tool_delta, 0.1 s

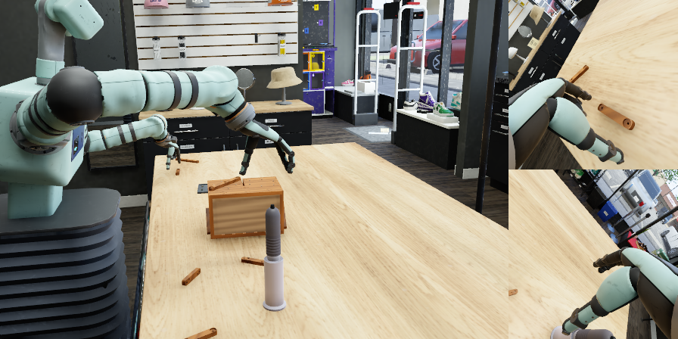R 17 283 1015, 0 100 -1, 98 0 17, 81, tips 13 -10 103, 18 89 104, 3 89 105. L -340 505 1925, 0 100 0, -32 0 -95, 59, tips 13 9 103, 13 -88 104, 5 -37 62. Base. Camera 543, -1 27 96, 100 3 0

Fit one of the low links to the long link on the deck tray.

R500500500500500500500 L501500501500499482501t500501500i500500500m500500500 B500500500
